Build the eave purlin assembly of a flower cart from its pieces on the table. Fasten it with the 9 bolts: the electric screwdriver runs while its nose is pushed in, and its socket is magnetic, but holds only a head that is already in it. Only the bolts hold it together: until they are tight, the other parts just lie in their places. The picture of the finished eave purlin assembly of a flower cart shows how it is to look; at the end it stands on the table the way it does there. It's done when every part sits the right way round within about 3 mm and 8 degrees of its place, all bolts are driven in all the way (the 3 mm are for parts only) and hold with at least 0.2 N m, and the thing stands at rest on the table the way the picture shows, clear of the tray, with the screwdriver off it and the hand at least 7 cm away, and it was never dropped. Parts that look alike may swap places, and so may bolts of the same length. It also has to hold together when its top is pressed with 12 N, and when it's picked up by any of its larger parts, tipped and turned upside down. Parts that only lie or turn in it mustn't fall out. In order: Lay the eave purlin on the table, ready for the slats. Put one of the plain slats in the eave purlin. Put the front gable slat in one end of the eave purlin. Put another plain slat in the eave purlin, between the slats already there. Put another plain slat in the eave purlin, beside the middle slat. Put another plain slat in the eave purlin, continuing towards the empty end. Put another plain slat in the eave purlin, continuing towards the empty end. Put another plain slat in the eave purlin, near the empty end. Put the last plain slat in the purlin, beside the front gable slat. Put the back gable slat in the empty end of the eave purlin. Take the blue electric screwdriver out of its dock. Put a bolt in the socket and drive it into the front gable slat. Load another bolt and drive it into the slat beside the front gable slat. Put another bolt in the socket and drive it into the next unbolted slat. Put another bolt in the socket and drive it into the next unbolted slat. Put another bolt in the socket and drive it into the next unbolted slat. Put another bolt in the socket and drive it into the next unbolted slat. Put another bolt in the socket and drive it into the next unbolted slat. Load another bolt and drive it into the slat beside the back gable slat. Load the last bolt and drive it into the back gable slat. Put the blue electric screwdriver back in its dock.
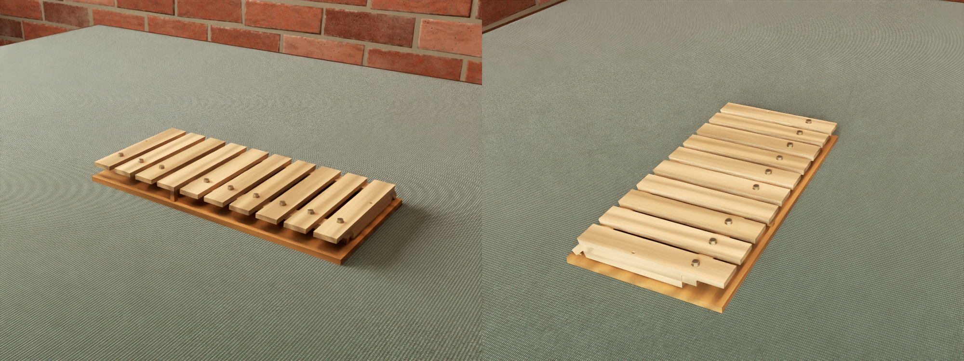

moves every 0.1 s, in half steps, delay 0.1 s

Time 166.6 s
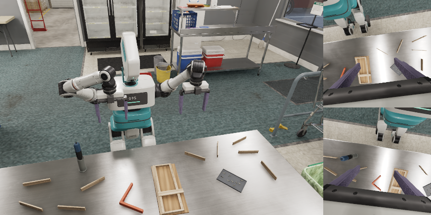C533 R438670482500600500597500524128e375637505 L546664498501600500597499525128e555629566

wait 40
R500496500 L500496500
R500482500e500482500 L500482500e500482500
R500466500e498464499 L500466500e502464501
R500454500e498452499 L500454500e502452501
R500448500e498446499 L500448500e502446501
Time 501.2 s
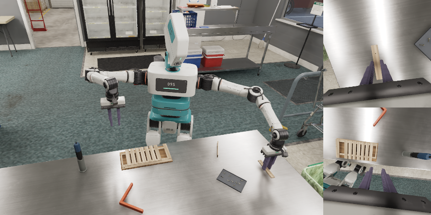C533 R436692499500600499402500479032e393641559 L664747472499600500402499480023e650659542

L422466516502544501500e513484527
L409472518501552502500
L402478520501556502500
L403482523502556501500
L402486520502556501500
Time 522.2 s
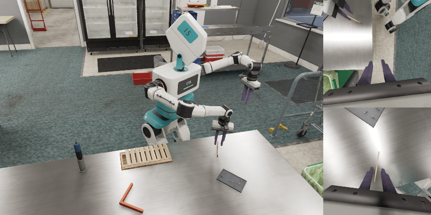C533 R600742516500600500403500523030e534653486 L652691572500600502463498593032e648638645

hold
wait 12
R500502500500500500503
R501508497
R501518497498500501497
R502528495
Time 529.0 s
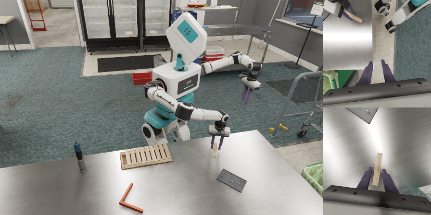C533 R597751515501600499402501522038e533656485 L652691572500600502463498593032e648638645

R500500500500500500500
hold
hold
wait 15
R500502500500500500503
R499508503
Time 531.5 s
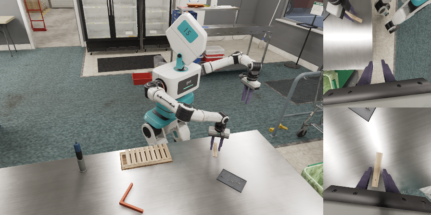C533 R597754515500600500402500522035e534658485 L652691572500600502463498593032e648638645

hold
R500500500500500500466
hold
hold
hold
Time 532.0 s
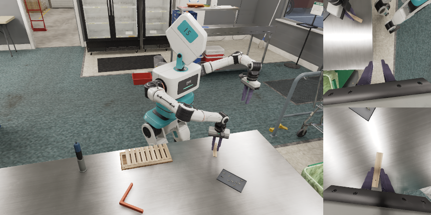C533 R597754516500600500402500522023e534658485 L652691572500600502463498593032e648638645

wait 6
R500490500
R500478500
R499458498
R499440498
R498432501
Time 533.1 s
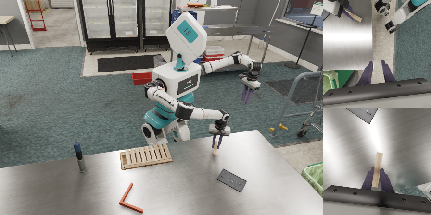C533 R597747515500600500402500522023e533655484 L652691572500600502463498593032e648638645

R501432502
R500446500
R500464500
R500482500
hold
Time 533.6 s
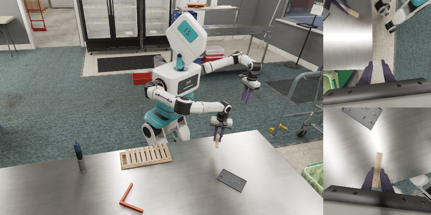C533 R597733516500600500402500522023e531647484 L652691572500600502463498593032e648638645

hold
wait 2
L499500498 B500500498
R494500496 L499500492500502500500 B500500490
R486500488500504500500 L496500480500504500500 B500500478
R478500479500508500500 L491500465500508500500 B500500465
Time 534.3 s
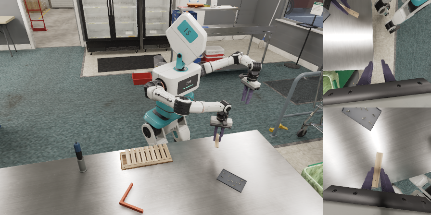C533 R595733514500600500403500523023e529647484 L651691570500600502465498594032e649637643

R469500477500510500500 L486500456500510500500 B500500454
R469500478500510500500 L485500456500510500500 B500500445
R470500482500508500500 L486500462500508500500 B500500437
R473500486500508500500 L486500469500508500500 B500500431
R476500490500508500500 L485500474499508498500 B500500427
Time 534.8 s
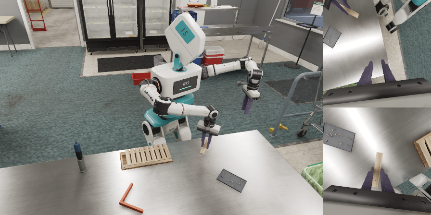C533 R574733500500600500411500545023e499646482 L641691540500600502487498599032e654636609

R482500493 L487498480 B500500425
R487500498501502502500 L492498488500502500500 B500500425
L496500496500502500500 B500500427
R501500501 L501502501 B500500431
R509500502499498502500 L508500506497498500500 B500500437
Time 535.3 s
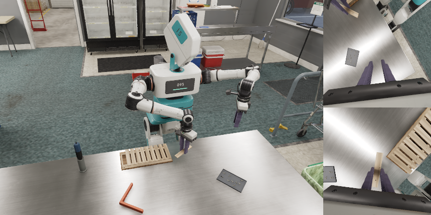C533 R536733488500600500432500574023e463646493 L613691502501600503523497597032e649635567

R516500502499496502500 L515500513499496502500 B500500444
R523500501500494500500 L522500517500494500500 B500500454
R529500499500492500500 L527500521500492500500 B500500465
R533500498500492500500 L533500523500490500500 B500500477
R538498500498490499500 L538500527500490500500 B500500489
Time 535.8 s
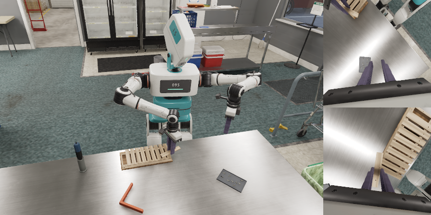C533 R519733487500600500445500583023e448646506 L597691490501600502538498593032e644636547

R540498500498490499500 L537500528500490500500
R534500499500492500500 L530500524500492500500
R522500500500494500500 L521500515500494500500
R509500500 L510500507
R503500499 Le500492504
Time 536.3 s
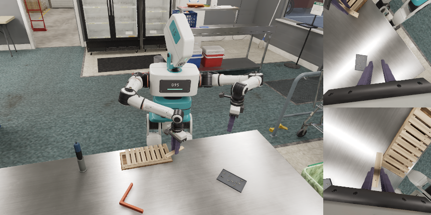C533 R525733487500600500440500580023e455647506 L604691494501600501532498595032e649639553

hold
L500500500
hold
L502500501
L500500500
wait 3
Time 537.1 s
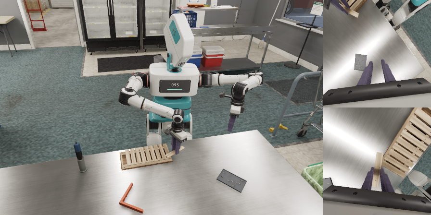C533 R526733487500600500440500580023e455647506 L604691495501600502532498595032e649638553

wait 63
R493498501500498500500
R484496501500492500500
R466492501501484498500
R446486500502478496500
R427486499500470496500
R412488500500464496500
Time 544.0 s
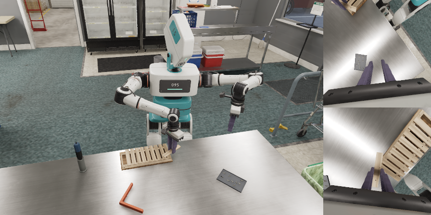C533 R521731487501600500433501574023e447646507 L604691495501600502532498595032e649638553

R403492500500462496500
R401498501500460496500
R398504502500460496500
R398508502500460496500
R399510500500458496500
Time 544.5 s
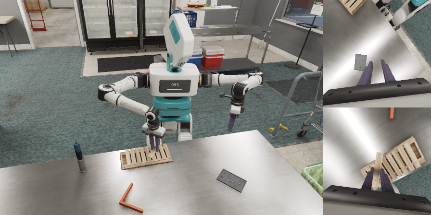C533 R493729487507600500410506543023e420648518 L604691495501600502532498595032e649638553

R399510500499458497500e432510560
R400512498497460496500
R403516498496460494500
R406524499498460495500
R410528501497460496500
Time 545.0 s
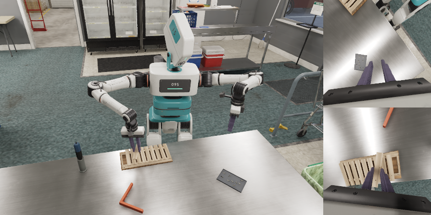C533 R468732487511599502401511510023e401653535 L604691495501600502532498595032e649637553

R423532501497466496500
R439534501497474496500
R460534500496482498500
R480530499498490499500
R492522498
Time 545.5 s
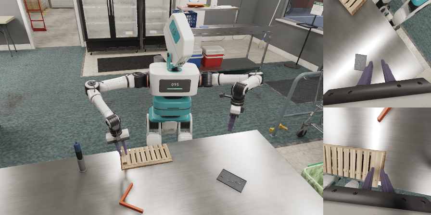C533 R447741487515599503403515479023e395657546 L604691495501600502532498595032e649637553

R498518499
R500514500
R500510500
R500506500
hold
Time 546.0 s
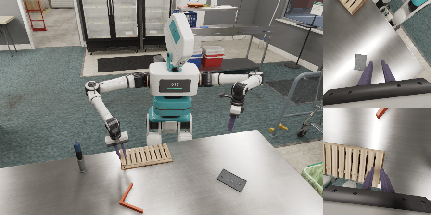C533 R445746487515599503404515476023e395659545 L604691495501600502532498595032e649637553

hold
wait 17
R500502500
R500506500501500498500
R499508502502500496500
R499508502504500497500
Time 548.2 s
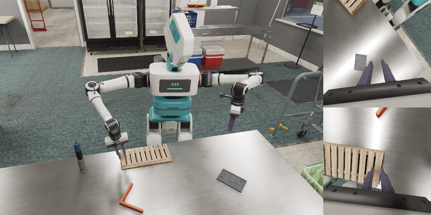C533 R445747487516599504404516476023e395659545 L604691495501600502532498595032e649637553

R499508502
R502506501501500498500
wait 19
R500502500500500500514
R500502500500500500509
hold
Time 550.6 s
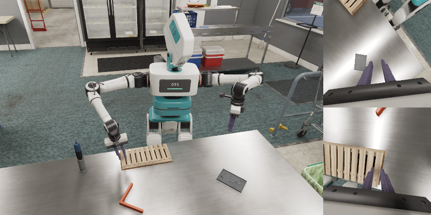C533 R445749488517598505405518476023e395660545 L604691495501600502532498595032e649637553

hold
hold
hold
hold
hold
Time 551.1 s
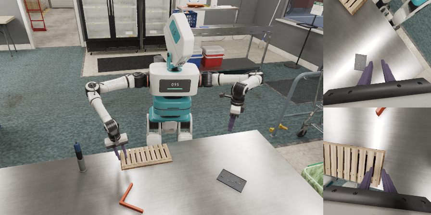C533 R445749488517598505405518476032e395660545 L604691495501600502532498595032e649637553

hold
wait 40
R500496500
R499490502
R496480504500502500500
R487464509502506501500
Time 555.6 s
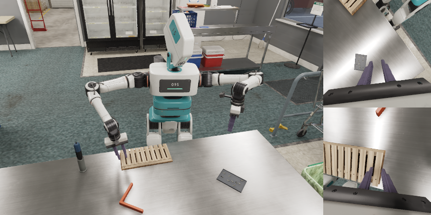C533 R445748488517598505404518476032e395659545 L604691495501600502532498595032e649637553

R475452519501510503500
R460444531500516504500
R447438538502522505503
R439434536504524506500
R434436529504526506512
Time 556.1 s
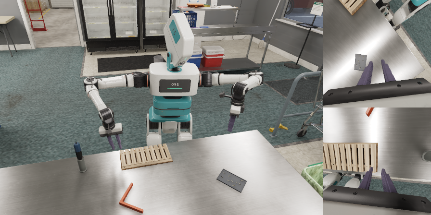C533 R434733495514599503401515491032e390657557 L604691495501600502532498595032e649637553

R431436517504528506500
R428434501504528506521
R425434489504528506500
R425434480503528508503
R425432475503526508500
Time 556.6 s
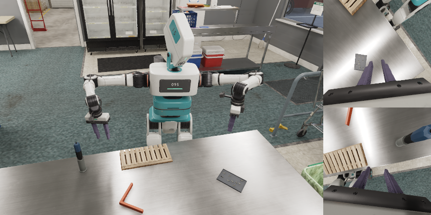C533 R415714497510599502402509518056e387656567 L604691495501600502532498595032e649637553

R425432471501526507500
R430438466501528507500
R434444458501528507500e514472460
R442454442498528508500
R453464429498526508500
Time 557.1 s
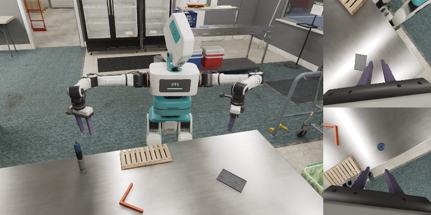C533 R395697487505600501410504543056e389652560 L604691495501600501532498595032e649637553

R466480426498524508500
R476492432499520506500
R484502447499514506500
R491510464497508505500e521488472
R496512482498504504500
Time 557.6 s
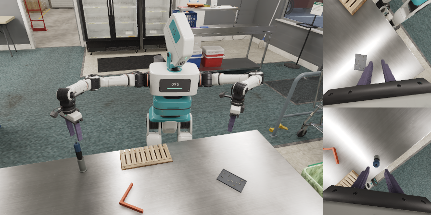C533 R388694471500600500419500559056e397646543 L604691495501600502532498595032e649637553

R498506495
R501504498
hold
hold
hold
hold
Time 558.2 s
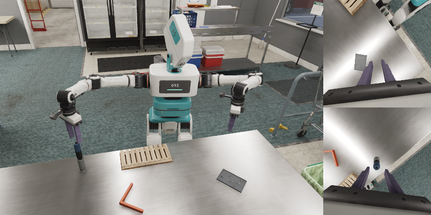C533 R388695469499600500420500560056e399645541 L604691495501600502532498595032e649638553

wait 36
R498504499500496500500
R499508497500494500503
R502518496500488500500
R502526496500484500496
R499538497500486500500
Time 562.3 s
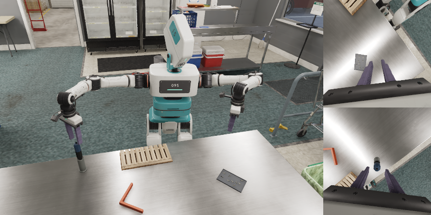C533 R388698469499600500416500554059e399646541 L604691495501600502532498595032e649638553

R499552497500490500491
R501564498
R500572500498498499495
R500572500
R497568501500500500497
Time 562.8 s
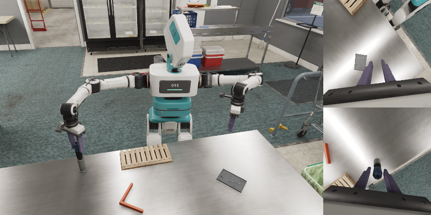C533 R388714468499600499412500548048e397651543 L604691495501600502532498595032e649638553

R500558500
R502546501
R500530500
R500516500
hold
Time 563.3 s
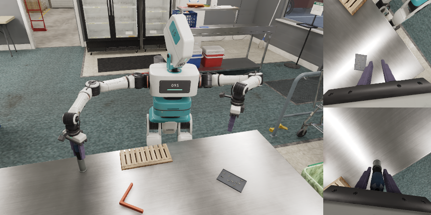C533 R388727468499600500412500548045e396656543 L604691495501600502532498595032e649638553

R500502500500500500503
R500500500500500500460
R501500498500500500460
R501500498500500500460
R500500500500500500460
R500500500500500500460
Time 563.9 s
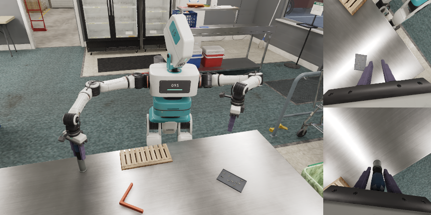C533 R388728468499600500412500548048e396656543 L604691495501600502532498595032e649638553

R500498500500500500467
hold
hold
R500500500
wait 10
R500498500
R500494500
R500484500
R500470500
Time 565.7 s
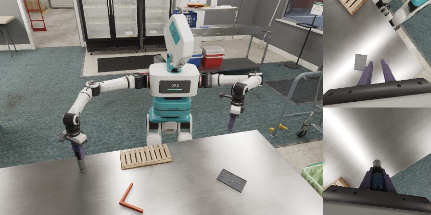C533 R388728468499600500412500548031e396656543 L604691495501600502532498595032e649638553

R500454500
R500440500
R501430498
R503426499
R502426501e507470495
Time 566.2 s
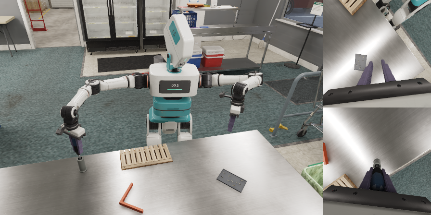C533 R387717468500600500412500548031e397652543 L604691495501600502532498595032e649638553

R502428501
R502438501
R500456500
R500476500
R500490500
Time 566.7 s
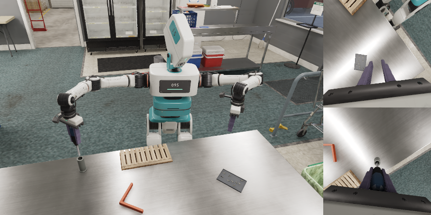C533 R388698468499600500412500548031e399646541 L604691495501600502532498595032e649638553

R500496500
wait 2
B500500499
R495498506500502500500 L495500497 B500500491
R479498523498506499500 L484500487500504500500 B500500475
R457498546498510499500 L465500476500510500500 B500500458
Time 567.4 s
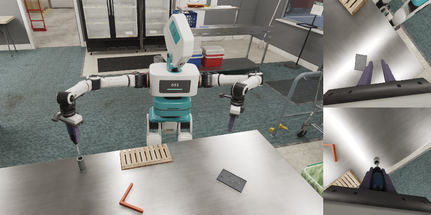C533 R386696470499600500413499549031e398646542 L603691494501600502533498595032e648638552

R446500563499512497500 L450498470500512500500 B500500445
R453500565501512498500 L451498473500512500500 B500500438
R468498552500510500500 L465500481498510499500 B500500435
R487496529 L480502490498506499500 B500500438
R500496506502500501500 L498500499 B500500446
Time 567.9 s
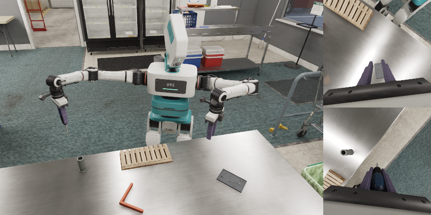C533 R354697517500600499432501574031e385649582 L568691475502600502560498580032e627635519

R511496478502496500500 L517500506500496502500 B500500459
R520498451502492500500 L537500508500490502500 B500500475
R530496429502488500500 L553500511500488500500
R532496423500488500500 L557500515500488500500e545506530
R525496439500490502500 L545502513500490500500
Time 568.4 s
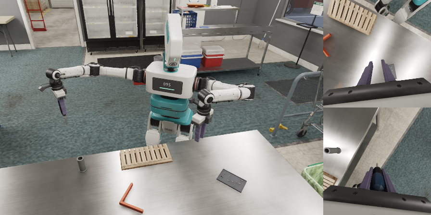C533 R348697532500600500438500579031e385647594 L557691471502600501566498575032e621637509

R514498467 L525500509
R503500488 L509500505
R500498496
hold
hold
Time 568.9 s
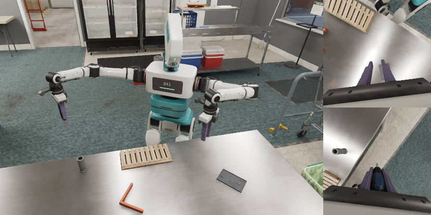C533 R351697522500600500435500576031e387646587 L564691473502600501563498578032e626638513

R500498500500498500500 L502500500
L502500500500498500500
R500498500500500500500 L500500500500500500500
hold
hold
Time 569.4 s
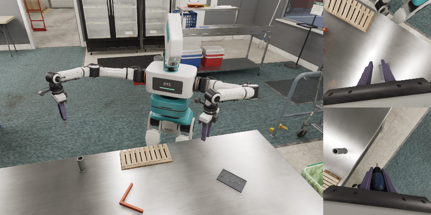C533 R351697522500600500434500575031e387646586 L564691473502600501562498578032e626638513

hold
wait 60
L502502498500496500500
L506504497500488500500
L515510494500476500500
L524514489500464500500
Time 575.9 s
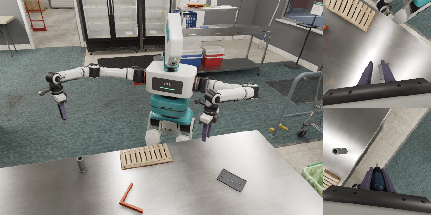C533 R351697522500600500434500575031e387646586 L565692473502600501557498582032e626638513

L530520486500450500500
L532526482498440500503
L534532482498436500500
L534536484500434500493
L532540484500434500500e513510512
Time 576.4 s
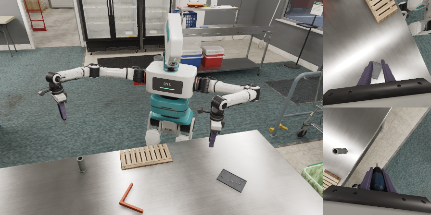C533 R351697522500600500434500575031e387646586 L573699468501600502509498600035e630642515

L530540484498434500483
L528538483498434500500
R502496500 L528538485500434500477
L528540485500434500500
L530540486498432500500
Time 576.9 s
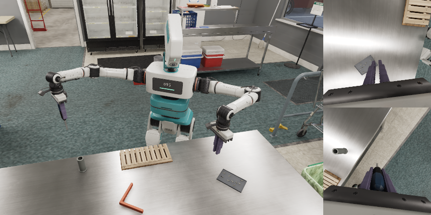C533 R352697522500600500434500575031e387646586 L582709464500600502448498585012e633645517

L530540486498432500500e509508507
L528540485500434500500
L530540486500434500500
L530540484498434500503
L528540485498434500500
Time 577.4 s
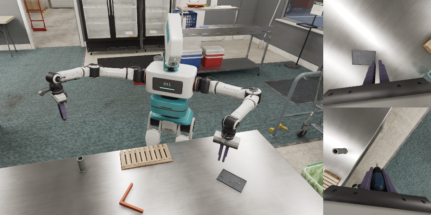C533 R352697522500600500434500575031e387646586 L590721460499600502407499536012e635649519

L526542487500434500500
L526542487500434500495
L524544487498434500500e500506498
L522544489498434500500
L522544489500434500505
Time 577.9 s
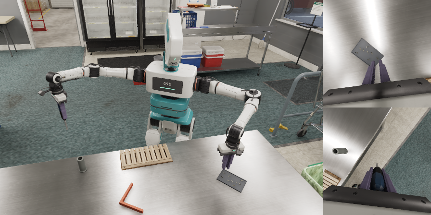C533 R352696522500600500434500575031e387646587 L597733457499600500403499474015e636652519

L519544490500438500500
L517542490500444500500
L515538494498458500500
L509532495498470500500
L506526499500484500500
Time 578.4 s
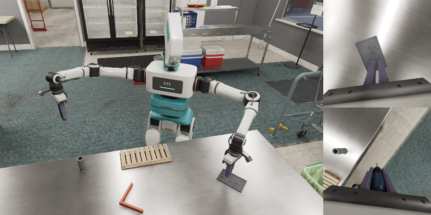C533 R352697522500600500434500575031e387645587 L601743454498600500426499432010e635655518

L502522498500494500500
L500516500
L500510500
hold
hold
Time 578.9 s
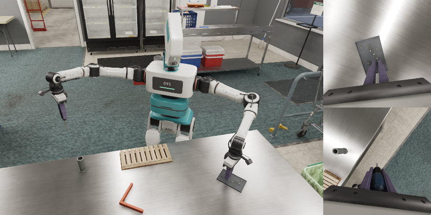C533 R352697522500600500434500575031e387645587 L601749454499600500432499427010e635656517

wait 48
L500504500
L498506500500498500500
L498510500500496498500
L498514498500494498500
L498516498
